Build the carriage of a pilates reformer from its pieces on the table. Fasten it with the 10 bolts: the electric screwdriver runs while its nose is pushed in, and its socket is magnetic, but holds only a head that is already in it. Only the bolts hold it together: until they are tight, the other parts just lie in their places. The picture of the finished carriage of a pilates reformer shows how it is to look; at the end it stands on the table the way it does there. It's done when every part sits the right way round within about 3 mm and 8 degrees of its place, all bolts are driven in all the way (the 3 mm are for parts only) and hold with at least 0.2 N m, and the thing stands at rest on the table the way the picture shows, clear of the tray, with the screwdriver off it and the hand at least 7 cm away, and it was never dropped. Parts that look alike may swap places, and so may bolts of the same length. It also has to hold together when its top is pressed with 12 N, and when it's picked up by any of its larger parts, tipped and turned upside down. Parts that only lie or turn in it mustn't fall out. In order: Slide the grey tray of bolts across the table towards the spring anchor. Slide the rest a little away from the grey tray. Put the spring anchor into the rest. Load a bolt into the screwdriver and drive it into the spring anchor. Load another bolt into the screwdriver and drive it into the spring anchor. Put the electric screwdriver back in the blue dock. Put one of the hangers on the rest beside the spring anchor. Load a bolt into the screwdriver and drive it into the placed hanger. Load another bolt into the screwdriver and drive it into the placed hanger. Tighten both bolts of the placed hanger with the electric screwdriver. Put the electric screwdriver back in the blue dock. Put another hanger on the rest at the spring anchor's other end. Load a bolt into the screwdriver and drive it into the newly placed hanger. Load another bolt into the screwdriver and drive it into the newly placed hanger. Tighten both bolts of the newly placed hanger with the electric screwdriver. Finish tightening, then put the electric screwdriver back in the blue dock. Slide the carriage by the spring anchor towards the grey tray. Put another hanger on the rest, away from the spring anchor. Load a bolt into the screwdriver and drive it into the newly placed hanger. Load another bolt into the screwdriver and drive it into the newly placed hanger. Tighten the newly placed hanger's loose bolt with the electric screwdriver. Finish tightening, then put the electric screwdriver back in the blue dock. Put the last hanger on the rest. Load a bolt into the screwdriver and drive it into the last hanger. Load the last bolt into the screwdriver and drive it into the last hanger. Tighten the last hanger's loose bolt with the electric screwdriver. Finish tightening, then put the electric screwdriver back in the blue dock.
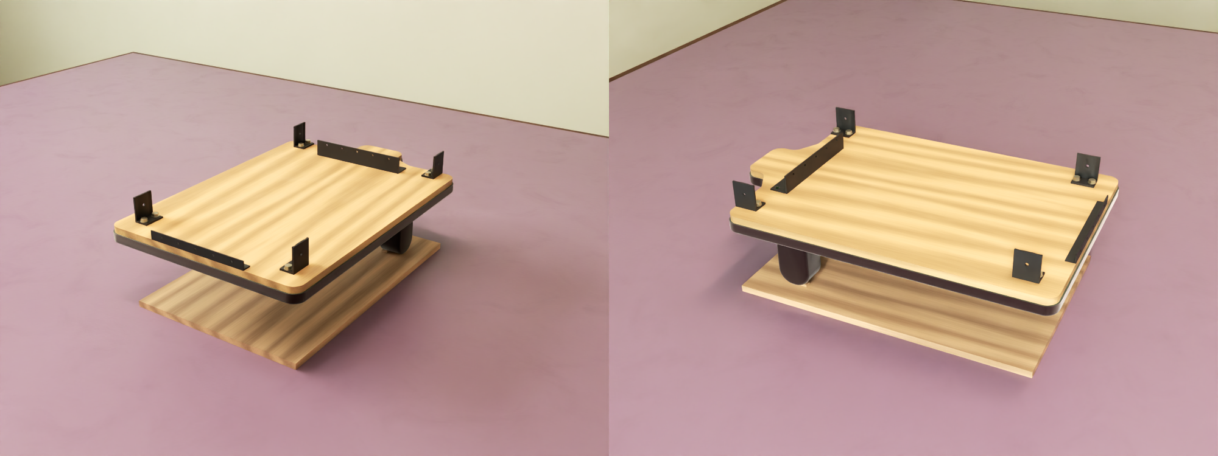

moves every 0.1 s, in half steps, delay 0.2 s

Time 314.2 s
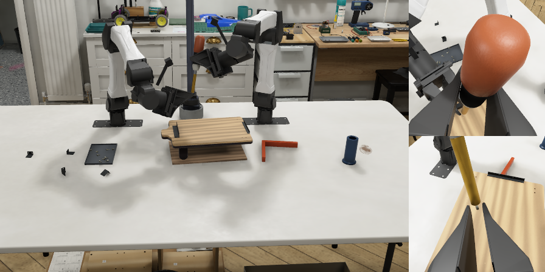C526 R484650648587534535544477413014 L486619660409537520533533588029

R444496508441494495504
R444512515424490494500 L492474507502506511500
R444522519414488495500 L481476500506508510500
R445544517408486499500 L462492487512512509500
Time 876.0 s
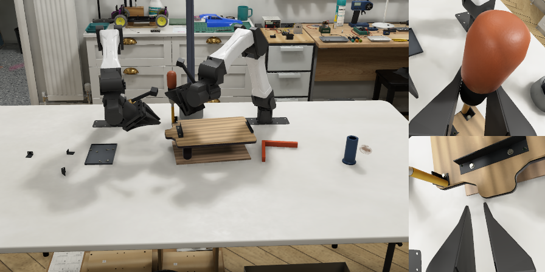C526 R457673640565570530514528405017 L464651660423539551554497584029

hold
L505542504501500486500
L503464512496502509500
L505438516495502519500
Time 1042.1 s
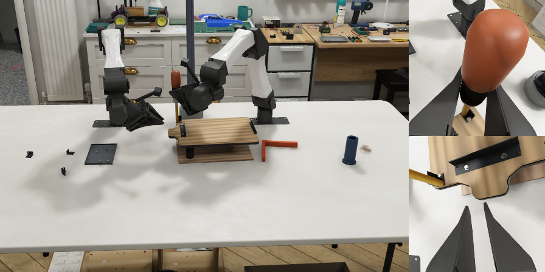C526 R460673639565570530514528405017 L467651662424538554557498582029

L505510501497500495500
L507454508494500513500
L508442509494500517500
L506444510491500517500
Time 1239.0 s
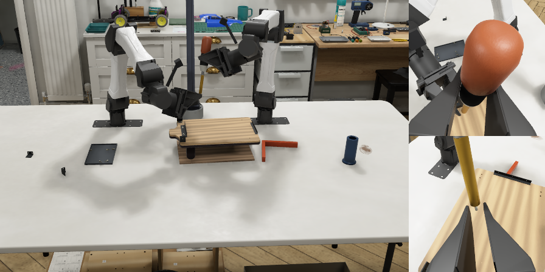C526 R492651649584536540550474418016 L493618660407535513523529593029

R494496490501500497500 L502474511492504510500
R487502482498502501500 L502472511493504511500
R476504475498502504500
R463504469487502505500 L499474505494504510500
R451502469471502506500 L491480493500504507500
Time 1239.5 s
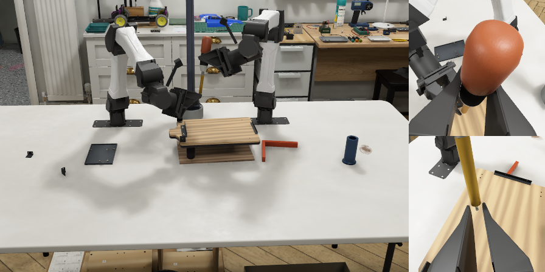C526 R491651649584536540550474418014 L493618660407535513523529593029

R444518473452500510504 L483486475502504503500
R445554470433498516500 L473494451507504503500
R445582463418494523500 L463502426510502501500
R442598453405494528500 L455512408512502500500
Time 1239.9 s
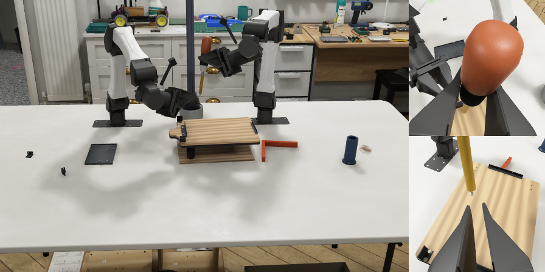C526 R486650645585539535548468419018 L493619660407535513524529593029

R437604440398494532500 L448520396513502499500
R429600423394494537500 L443530388513502499500
R425588409393496540503 L441540389516502500500
R421574403396496541500 L444550398516502500500
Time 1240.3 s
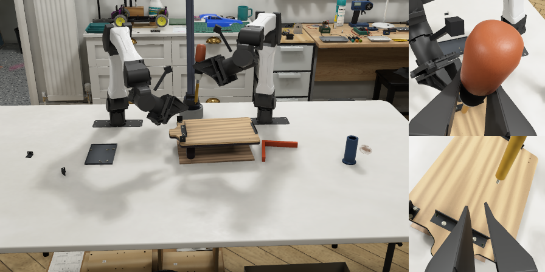C526 R479662640580556521554449433018 L488623647408536516525521595029

R424562408407496539496 L451554413516502500500
R434546420423498534500 L460546433512502500500
R449530437440498529500 L471532452508502502500
R465514456 L478512471505502504500
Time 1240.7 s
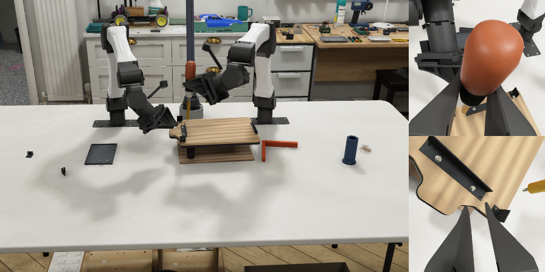C526 R469675629568573493565436460017 L480635630410538520526509596029

L483494482
hold
R485494486 L487478494
hold
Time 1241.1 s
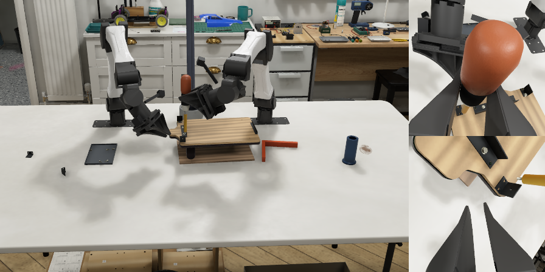C526 R465678624562577482571436470017 L478642625411539522526504597029

hold
hold
hold
hold
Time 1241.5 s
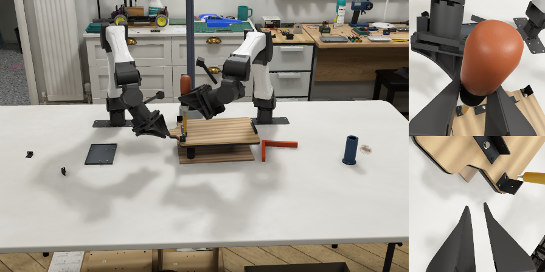C526 R465679623561577481572436472017 L477641625411539522526504597029

hold
hold
hold
hold
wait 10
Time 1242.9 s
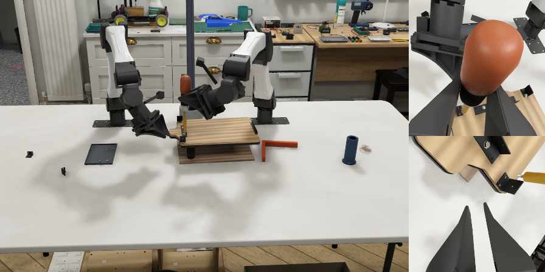C526 R465679623561577481572436472017 L477641625411539522526504597029

hold
hold
hold
hold
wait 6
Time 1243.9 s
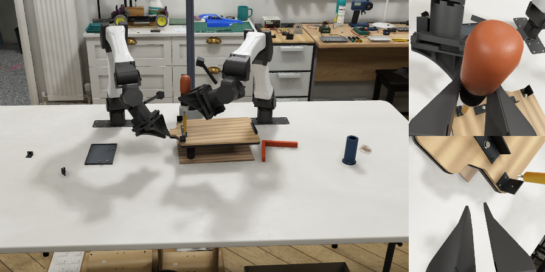C526 R465679623561577481572436472017 L477641625411539522526504597029

hold
hold
hold
hold
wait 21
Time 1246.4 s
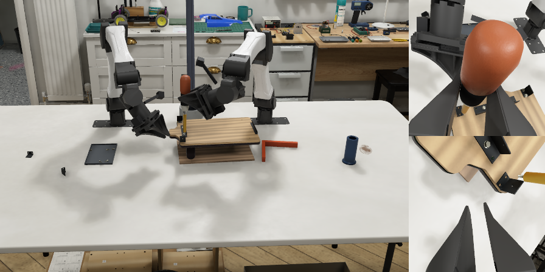C526 R465679623561577481572436472017 L477641625411539522526504597029

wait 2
R493492492496502500500 L492480495
R498492492509506495500 L494484494
R500490488523510488500 L496484493
R500482484538518482500 L498486492
R501472478553526476500 L497486490497500507500
R499466475569532471500 L496486489
R497460476578538467500 L493488488
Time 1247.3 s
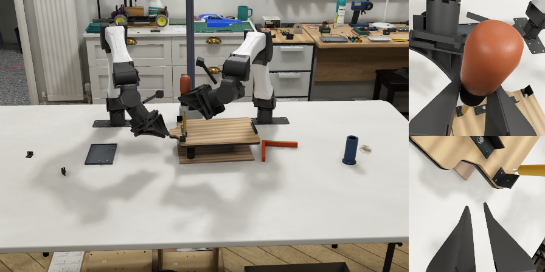C526 R464677620563576484567436463017 L477642625411539522526504597029

R496454470585540463500 L492494486
R492450467589542461500 L491500485499500505500
R489448465590544460500 L492504482500500504500
R485448460590544460500 L492506482501500506500
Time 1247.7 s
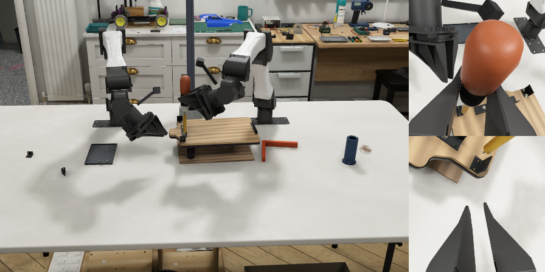C526 R463673614571570495551444434017 L477642625411539522525504597029

R483450459587542462500 L492506482503500505500
R483454459577536466500 L491502485
R485462467564530471500 L492498486
R488470477550522478500
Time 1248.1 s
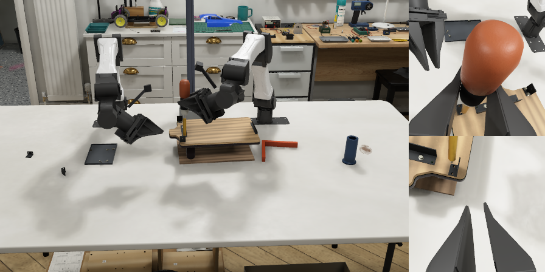C526 R460668608580560502531462413017 L477645624411540523525501597029

R495480487536514483500
hold
hold
hold
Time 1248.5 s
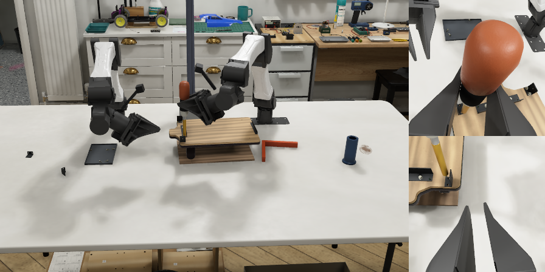C526 R459664606585552506520477405017 L477646623411540523525501597029

hold
hold
hold
hold
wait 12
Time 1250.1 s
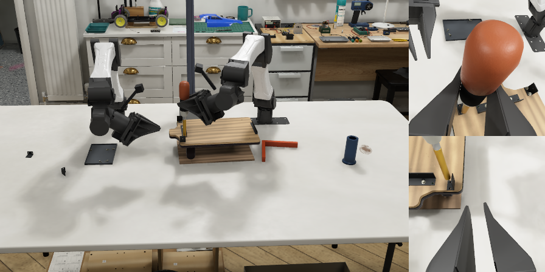C526 R459663606586551507519480404017 L477646623411540523525501597029

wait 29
L496472498493502509500
L501450509487502510500
L503442512484504512500
L503440512
L503440512
L503440512484502512500
L503440512484504512500
L502440515482504513500
L502442515479504512500
L503442512479504512500
L503442512479504512500
L503442512479504512500
hold
hold
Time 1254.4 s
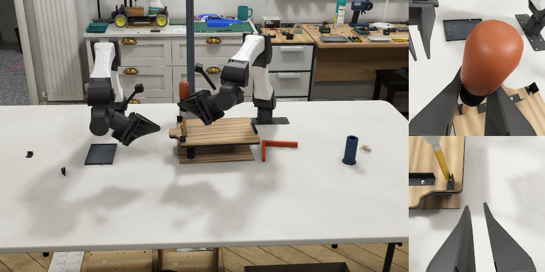C526 R459663606586551507519480404017 L477645623411540523526503597029

hold
hold
hold
hold
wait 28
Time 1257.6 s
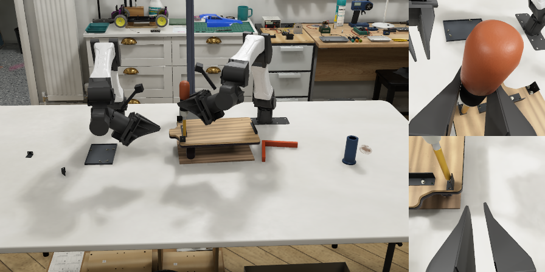C526 R459663606586551506519480404017 L477645624411540523526504596029

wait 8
L501452509487504513500
L499470503493504511500
L496482498499502510500
L495488496502502511500
L495492496
L494496494503502510500
L494498494
L493500492
hold
hold
hold
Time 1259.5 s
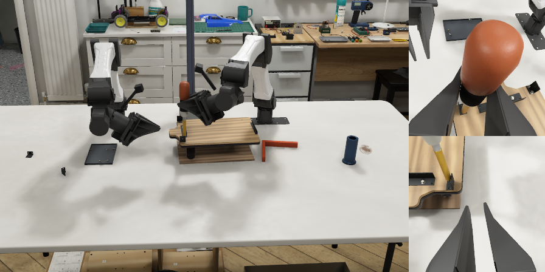C526 R459663606586551506519480404017 L477647623411540523526503596029

hold
hold
hold
hold
hold
hold
hold
hold
hold
hold
hold
hold
hold
hold
hold
hold
hold
hold
hold
hold
hold
hold
hold
hold
hold
hold
hold
hold
hold
hold
hold
hold
hold
hold
hold
hold
hold
hold
hold
hold
hold
hold
hold
hold
hold
L497490495501502509500
L497488495500500507500
L496488493501500506500
hold
hold
L496490493503500505500
hold
L495492491
L495496491505500504500
L495498491
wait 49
L496496493
L497490495501500506500
L497488495
hold
L496488493
hold
L496490493503500505500
L495492491
L495494491
L495496491505500504500
hold
hold
L495496491
hold
hold
hold
hold
hold
hold
hold
hold
hold
hold
